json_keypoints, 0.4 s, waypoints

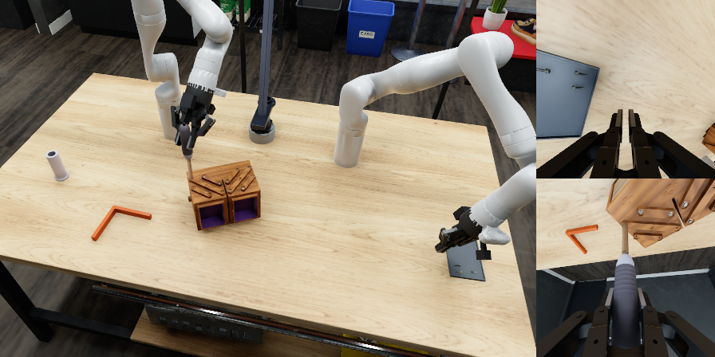R 413 -117 296, 64 -16 -75, 23 97 -1, 29. L 446 628 80, 1 -38 -93, 40 -85 35, 8. Camera 1250 296 1046, -69 -15 -70, -22 98 1
{"right": {"points": [335.5, -97.8, 385.9, 407.0, -140.5, 296.1, 418.2, -93.3, 295.7]}, "left": {"points": [445.3, 673.2, 191.4, 451.7, 615.8, 85.3, 440.6, 639.5, 75.5]}}

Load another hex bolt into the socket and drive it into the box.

{"right": {"points": [335.5, -98.6, 378.0, 410.3, -126.7, 288.0, 414.9, -107.2, 287.9]}, "left": {"points": [446.0, 674.9, 189.0, 458.3, 633.5, 76.2, 436.2, 651.5, 70.9]}}
